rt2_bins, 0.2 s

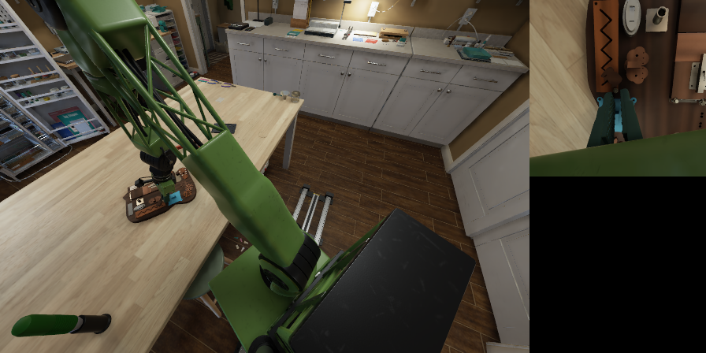R 605 212 16, 0 31 -95, 100 5 2, 12. Base. Camera -2 145 710, 48 -41 -78, -65 -76 0

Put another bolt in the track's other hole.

0 129 127 146 128 128 128 226 128 128 128
